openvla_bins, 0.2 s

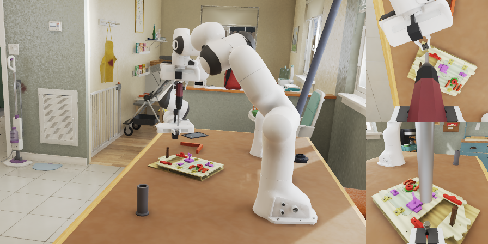R -31 56 1891, 17 33 -93, -98 0 -18, 2. L -17 -175 1824, -4 98 22, 99 8 -15, 34. Camera 590, 4 -98 -22

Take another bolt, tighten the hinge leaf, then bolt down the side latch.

128 127 128 126 126 127 0 127 127 134 128 128 128 0
